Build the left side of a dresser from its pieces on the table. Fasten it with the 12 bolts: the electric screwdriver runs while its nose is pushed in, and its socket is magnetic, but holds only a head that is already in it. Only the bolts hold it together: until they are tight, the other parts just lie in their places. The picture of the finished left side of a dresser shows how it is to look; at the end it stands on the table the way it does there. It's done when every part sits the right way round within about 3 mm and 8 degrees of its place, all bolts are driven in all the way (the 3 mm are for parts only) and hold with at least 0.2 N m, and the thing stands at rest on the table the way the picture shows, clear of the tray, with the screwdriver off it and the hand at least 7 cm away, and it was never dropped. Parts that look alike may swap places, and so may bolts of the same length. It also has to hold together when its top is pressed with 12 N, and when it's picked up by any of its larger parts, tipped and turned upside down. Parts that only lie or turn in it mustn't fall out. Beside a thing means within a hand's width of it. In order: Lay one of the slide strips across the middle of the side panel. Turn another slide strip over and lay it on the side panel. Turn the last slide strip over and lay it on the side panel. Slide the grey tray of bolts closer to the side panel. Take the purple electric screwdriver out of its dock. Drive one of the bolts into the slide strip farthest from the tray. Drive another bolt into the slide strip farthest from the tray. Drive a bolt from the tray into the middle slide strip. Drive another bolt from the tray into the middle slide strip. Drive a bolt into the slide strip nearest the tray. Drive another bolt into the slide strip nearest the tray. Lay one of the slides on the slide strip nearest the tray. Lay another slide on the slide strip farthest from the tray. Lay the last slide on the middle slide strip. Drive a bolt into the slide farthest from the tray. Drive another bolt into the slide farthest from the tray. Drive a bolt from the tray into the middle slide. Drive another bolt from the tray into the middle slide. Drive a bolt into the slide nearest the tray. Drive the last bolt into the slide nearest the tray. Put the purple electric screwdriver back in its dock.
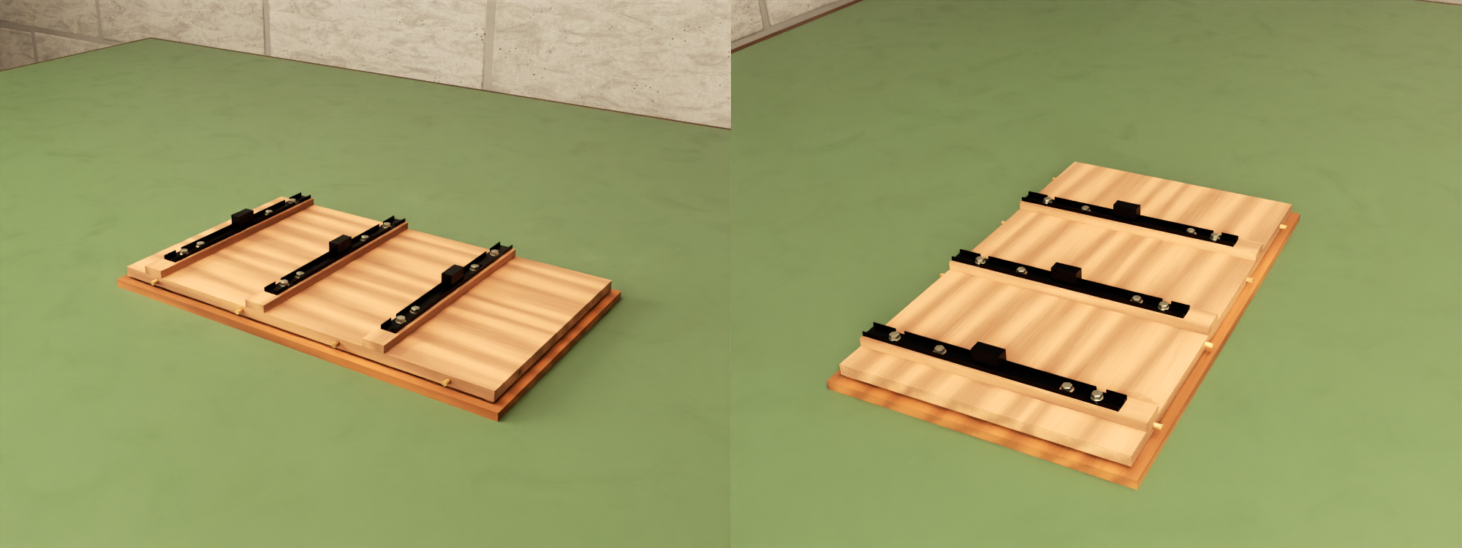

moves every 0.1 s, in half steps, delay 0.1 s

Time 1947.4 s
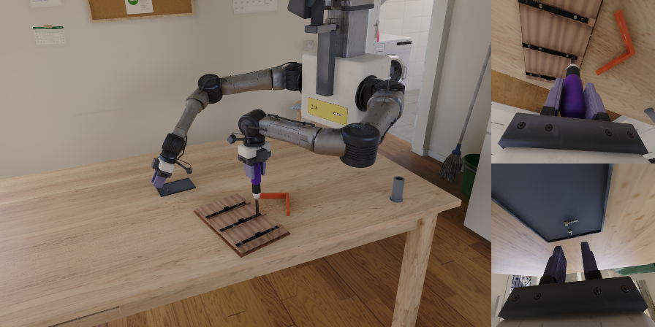C526 R396686589455587483535500406028e453610661 L498653529499600497579503561034e571610493

L500506500
R500500500500500500481
R500502500500502500500
R500504500500504500500 L502506501
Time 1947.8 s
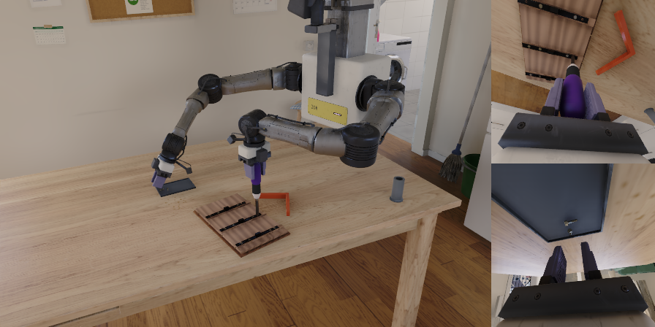C526 R396686589454587483534500406028e453610661 L498653529499600497579503561034e571610493

R502506501500506500500
R502508501500508500500 L500508500
R502510501500508500500
R502510501500506500500
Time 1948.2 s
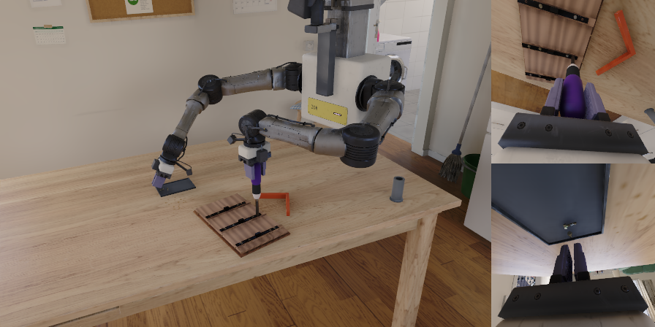C526 R396688589454587485529500404007e453611660 L498653529499600497579503561034e571610493

R502510501
R500510500
R500508500 L500508500
R500508500
